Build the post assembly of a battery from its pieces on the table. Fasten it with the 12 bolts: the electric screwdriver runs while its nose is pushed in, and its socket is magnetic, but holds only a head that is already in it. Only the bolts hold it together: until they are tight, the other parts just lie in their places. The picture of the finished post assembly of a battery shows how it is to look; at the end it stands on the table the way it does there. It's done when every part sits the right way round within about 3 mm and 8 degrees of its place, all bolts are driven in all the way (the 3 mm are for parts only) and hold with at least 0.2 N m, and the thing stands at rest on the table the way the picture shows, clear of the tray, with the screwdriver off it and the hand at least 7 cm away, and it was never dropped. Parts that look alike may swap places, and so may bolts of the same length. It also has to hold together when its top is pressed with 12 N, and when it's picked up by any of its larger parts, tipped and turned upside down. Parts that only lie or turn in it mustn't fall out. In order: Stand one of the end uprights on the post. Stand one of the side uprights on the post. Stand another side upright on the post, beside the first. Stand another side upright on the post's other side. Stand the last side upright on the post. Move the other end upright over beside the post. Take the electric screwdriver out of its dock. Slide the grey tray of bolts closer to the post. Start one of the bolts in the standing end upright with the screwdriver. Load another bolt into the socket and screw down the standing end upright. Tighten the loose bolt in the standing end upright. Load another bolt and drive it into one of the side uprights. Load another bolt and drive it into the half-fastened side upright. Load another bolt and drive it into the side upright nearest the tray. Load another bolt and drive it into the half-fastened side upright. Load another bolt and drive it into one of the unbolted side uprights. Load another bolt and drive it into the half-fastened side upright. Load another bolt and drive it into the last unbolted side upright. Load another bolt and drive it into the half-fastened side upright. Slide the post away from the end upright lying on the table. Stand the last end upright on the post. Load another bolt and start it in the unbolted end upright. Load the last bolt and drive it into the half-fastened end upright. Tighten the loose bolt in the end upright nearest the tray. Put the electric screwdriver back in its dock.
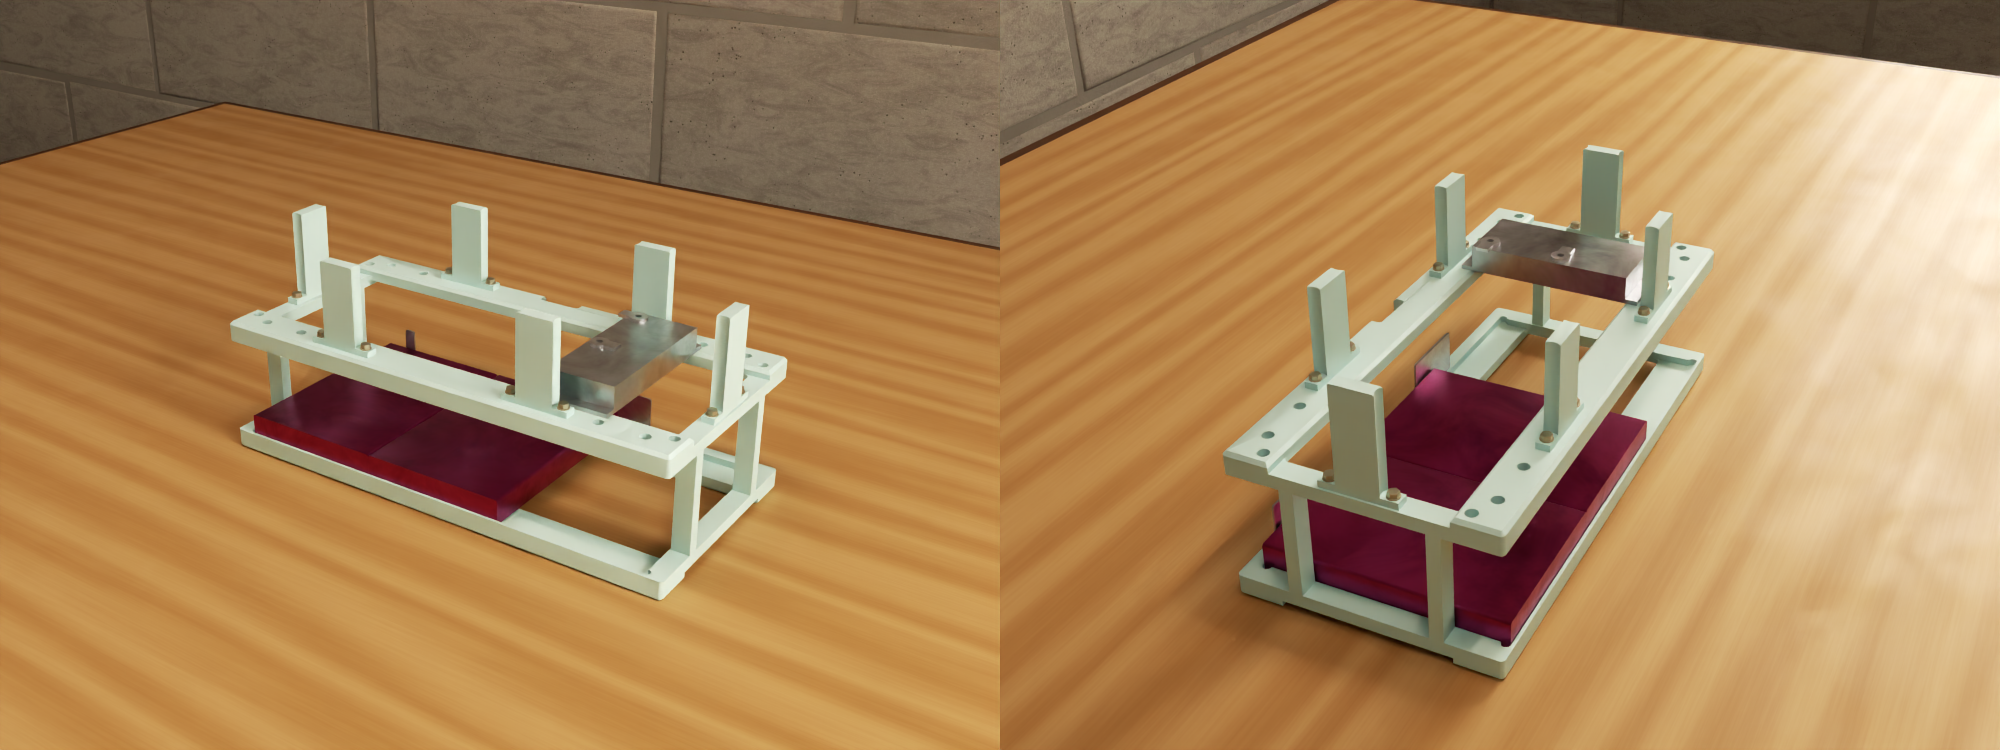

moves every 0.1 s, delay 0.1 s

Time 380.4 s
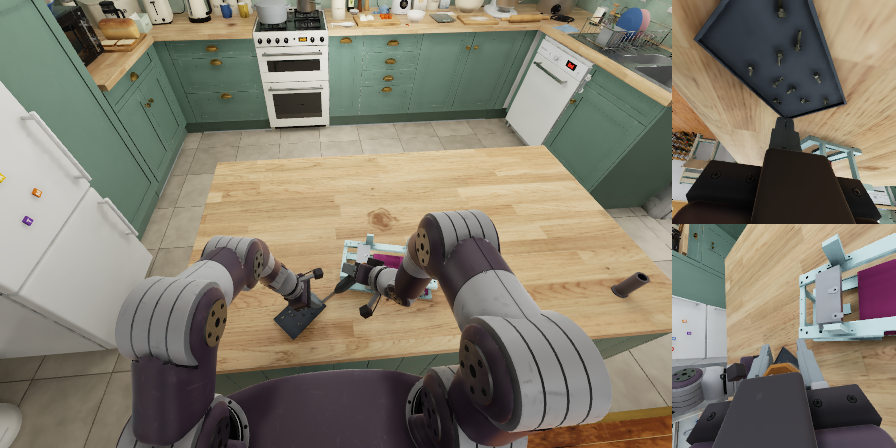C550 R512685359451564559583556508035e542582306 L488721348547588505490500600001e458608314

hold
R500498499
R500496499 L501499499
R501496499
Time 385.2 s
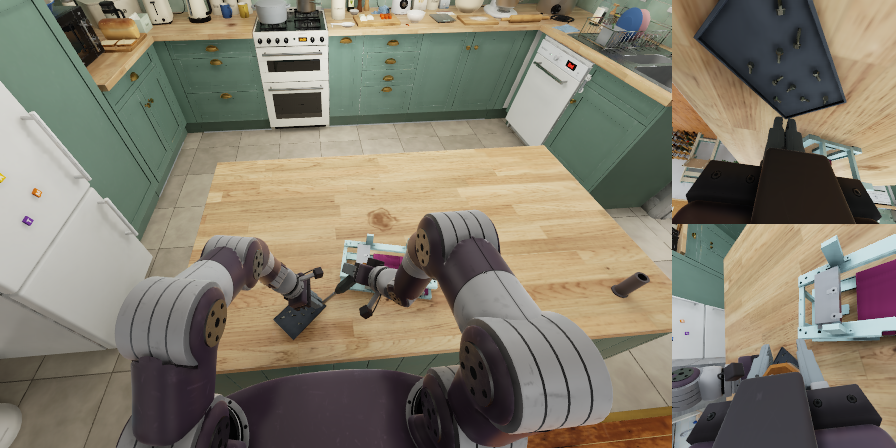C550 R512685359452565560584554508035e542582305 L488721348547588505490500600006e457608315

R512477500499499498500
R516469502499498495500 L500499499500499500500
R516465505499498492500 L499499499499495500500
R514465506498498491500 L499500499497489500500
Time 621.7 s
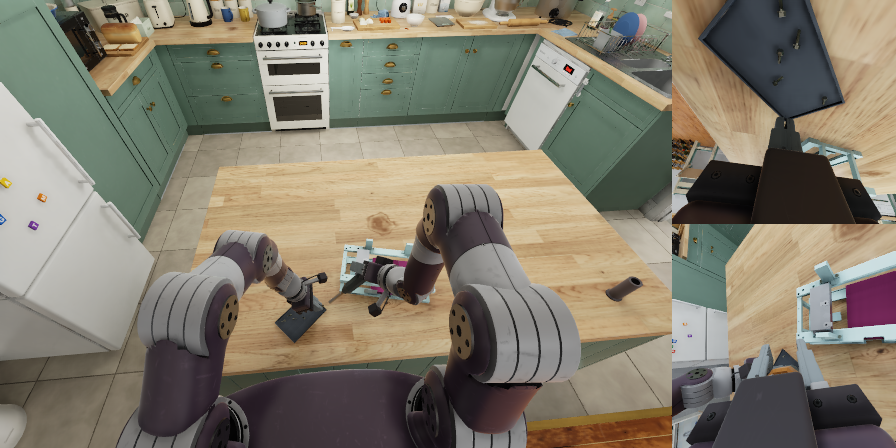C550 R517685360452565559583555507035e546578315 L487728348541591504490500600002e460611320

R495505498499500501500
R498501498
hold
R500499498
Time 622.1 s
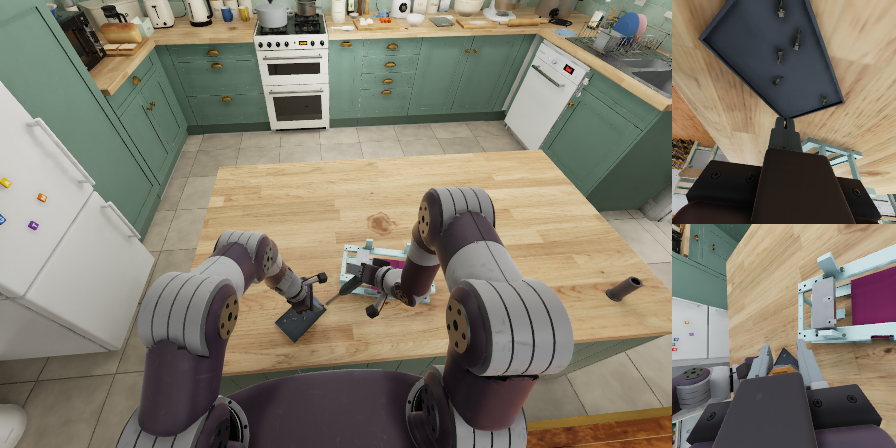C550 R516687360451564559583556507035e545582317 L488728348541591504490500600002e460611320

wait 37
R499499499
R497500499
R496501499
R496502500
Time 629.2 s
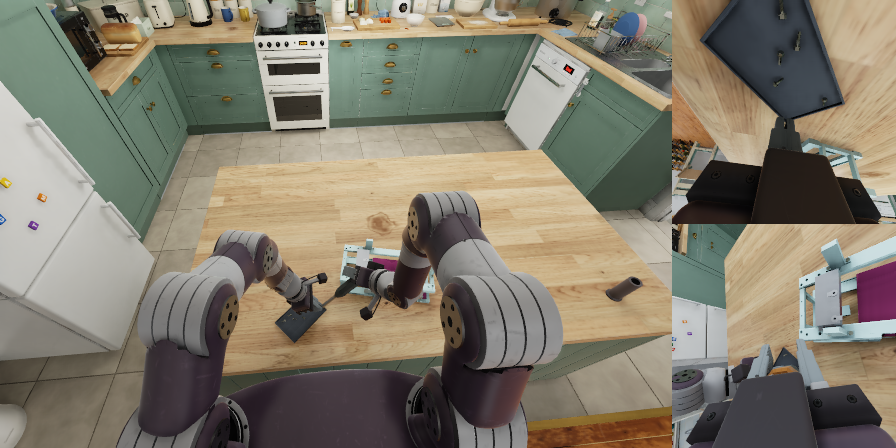C550 R512691360451565559583556507035e542585318 L487728348540591504490500600002e460611320

R497502499
hold
R498499498 L501499499
R500498498500500502500
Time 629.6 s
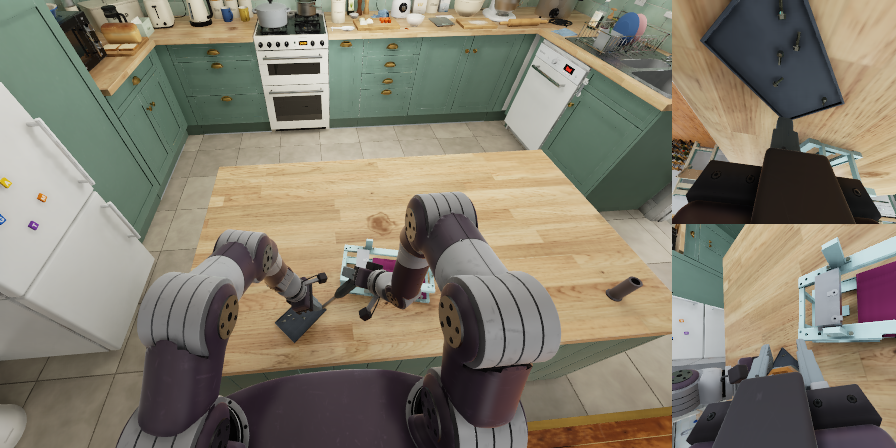C550 R512692360452565559584554508035e541586319 L487728348541591504490500600000e460611320

R500498499500500500500 L500499499500500500500
hold
hold
hold
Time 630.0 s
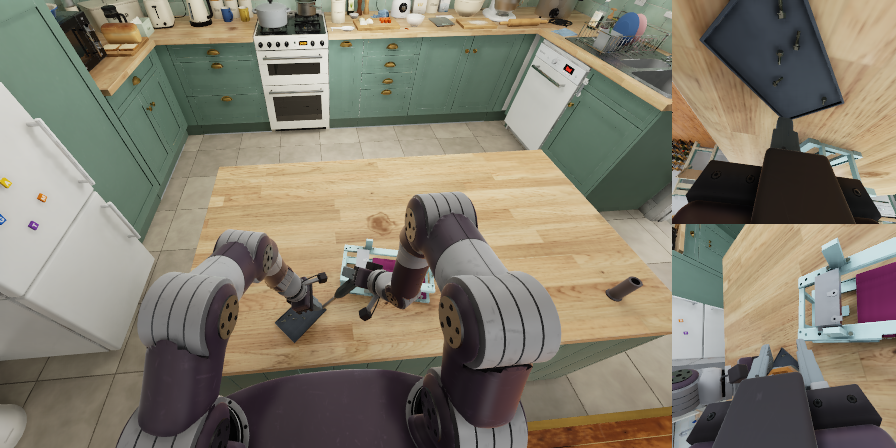C550 R512692360452565559584554508035e541586318 L487728348541591504490500600000e460611320

hold
hold
hold
hold
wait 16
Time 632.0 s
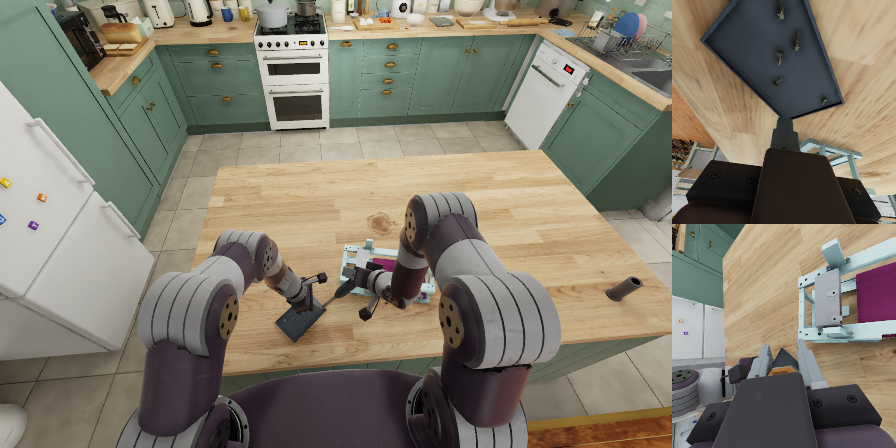C550 R512692360452565559584554508035e541586319 L487728348541591504490500600000e460611320

hold
hold
hold
hold
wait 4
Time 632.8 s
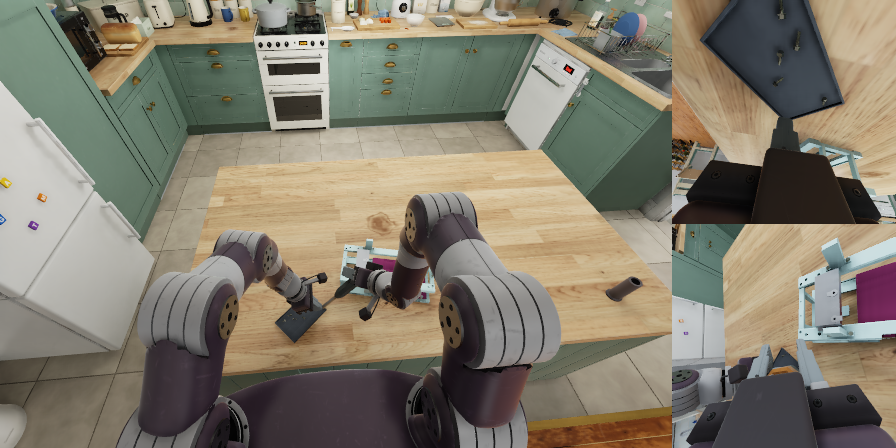C550 R512692361452565559584554508035e541586318 L487728348541591504490500600000e460611320

hold
hold
hold
hold
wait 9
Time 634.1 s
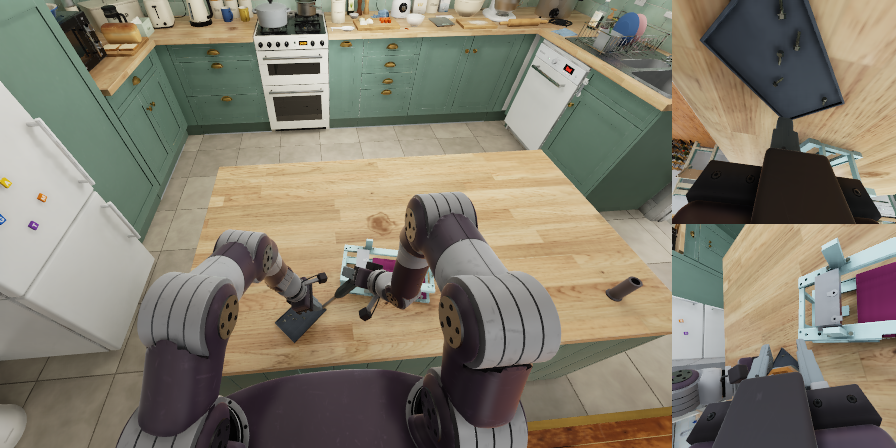C550 R512692360452565559584554508035e541586318 L487728348541591504490500600000e460611320

hold
hold
hold
hold
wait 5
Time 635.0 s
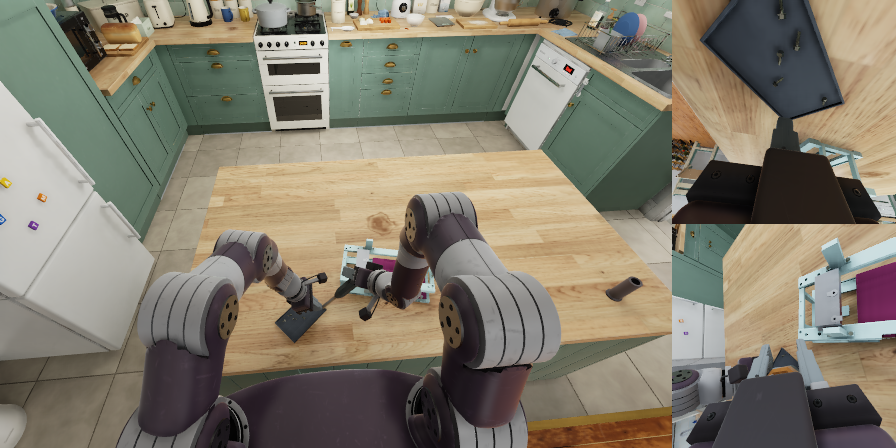C550 R512692361452565559584554508035e541586318 L487728348541591504490500600000e460611320

hold
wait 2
L500499499500500500514
L500499499500500500508
hold
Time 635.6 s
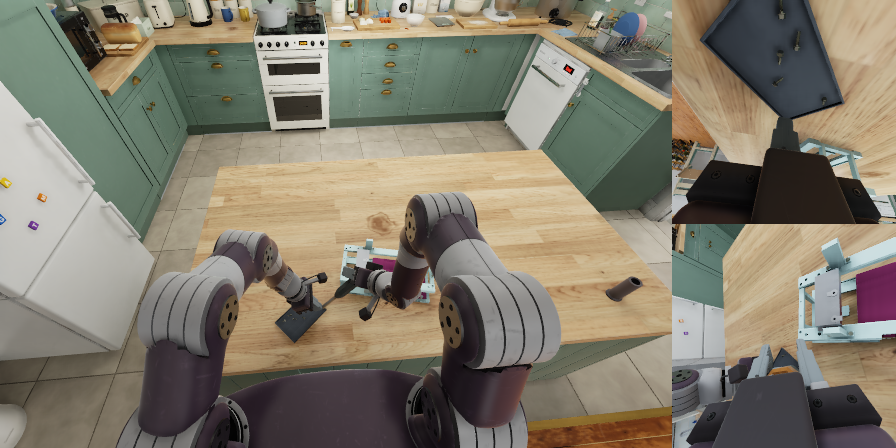C550 R512692360452565559584554508035e541586318 L487728348541591504490500600011e460611320

hold
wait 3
R502495499
R506489499
R509478503502496501500
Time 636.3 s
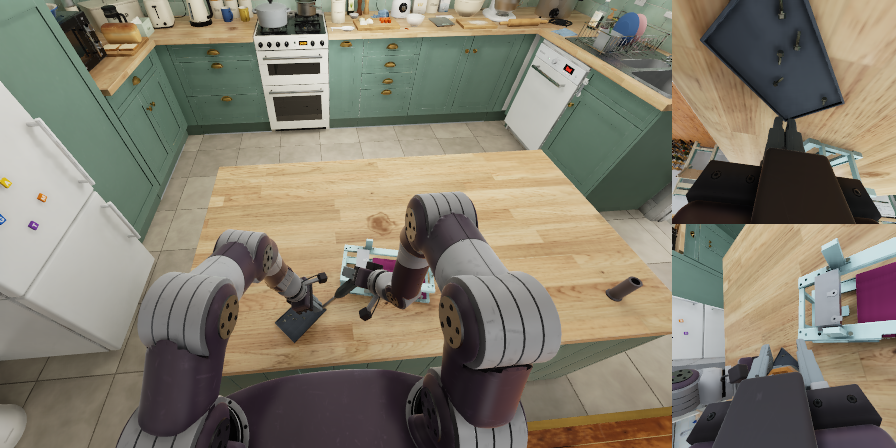C550 R513692360452565559584554508035e541585318 L487728348541591504490500600006e460611320

R511467508506492502500
R511459513510487501500 L499498498499496500500
R508455517513483500500 L499496498497491501500
R506455519513482498500 L498492498494481502500
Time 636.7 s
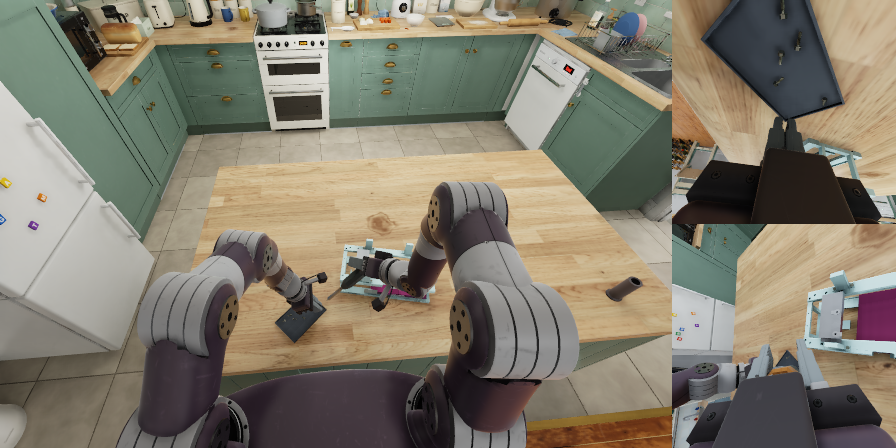C550 R517679364445560558581554521035e549577316 L487728348541591504488501599006e460611320

R506458517512483495500 L498488497490471502500
R506464514510486494500 L497485496488463503500
R505469512509489493500 L496484495488459503500
R504473511507491493500 L496484495488458503500
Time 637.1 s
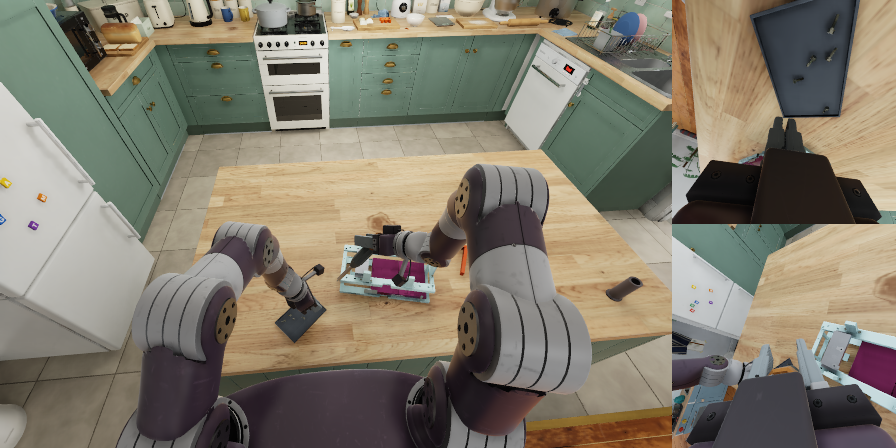C550 R519662371435555552576543549035e554568312 L486723347535593507450512586006e462604319

R503477509506493493500 L496485496489458503500
R504479509505495493500 L496485496490457503500
R505481509504496493500 L496485495491457503500
R507486510503497493500 L496484495492457502500
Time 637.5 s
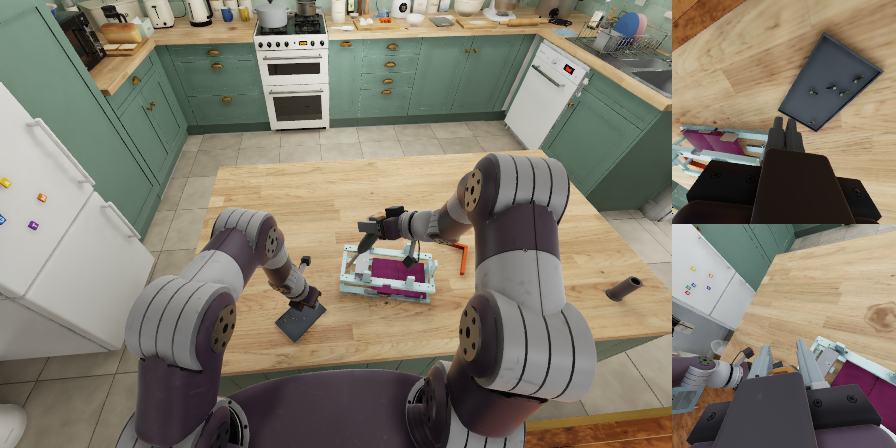C550 R521652376435558550574530561035e554561309 L484717346525596511408520535006e465595319

R510491512502498493500 L496485494493457502500
R512495515501499492500 L495487495493457501500
R514497517501501492500 L493489495494456501500
R515499517501503493500 L489493495495456501500
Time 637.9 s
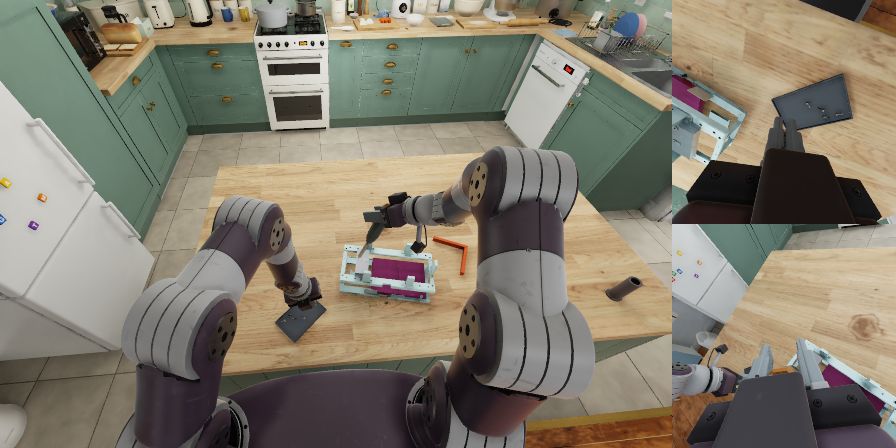C550 R526649382440563549574519564035e554559309 L482710344515598514407518469006e469587317

R516499517501504493500 L487498494496456501500
R516499517500504492500 L486501494496456501500
R517498519500505492500 L487503495497456500500
R519500521500508492500 L491507497498456500500
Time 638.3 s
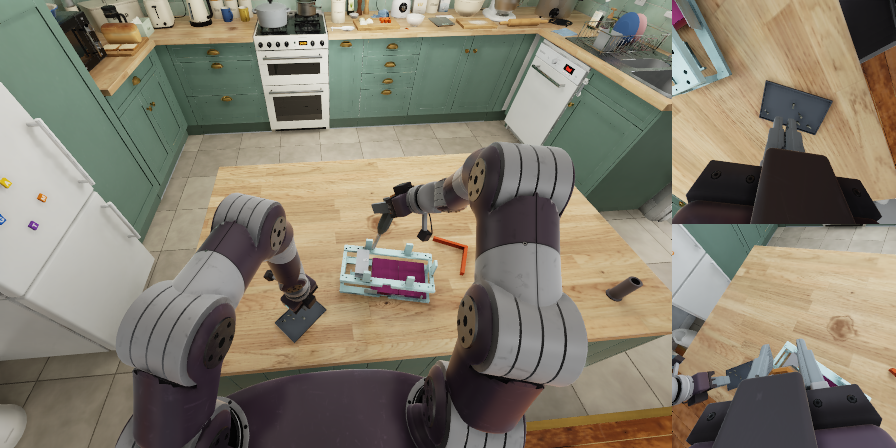C550 R533649390450569552578510561035e554560311 L477709342504599514447514416006e470585315

R522501523500511493500 L494510499499456500500
R527510521499516494500 L496512500500455500500
R534522518497521494500 L496512501501455499500
R534529511496520496500 L496512501501455498500
